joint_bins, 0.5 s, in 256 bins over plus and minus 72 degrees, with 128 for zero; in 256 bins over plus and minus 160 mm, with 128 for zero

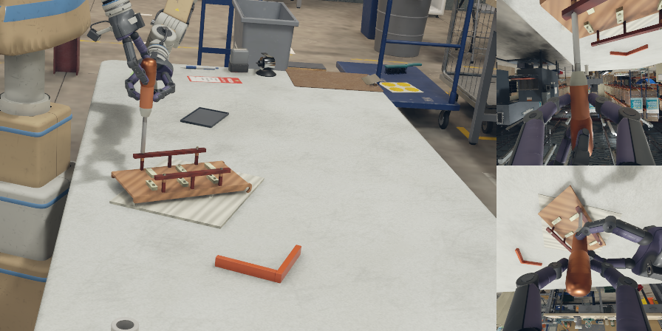R joints 125 13 -117 130 -63 -12 106, 385 -139 254, 45 6 -89, -13 99 0, 29, tips 0 -23 145, 0 22 145. L joints 74 15 -114 97 11 -11 -17, 384 -132 205, 24 -92 -31, 97 25 0, 23, tips 0 20 145, 0 -19 145. Torso joints 532. Base. Camera 1030 -1779 739, -22 91 -36, 96 27 9

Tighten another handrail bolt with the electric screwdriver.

127 128 127 128 128 126 128 28 128 128 128 128 128 128 127 127 128 126 129 129 127 16 128 128 128 128 128 128 128 128 128 128
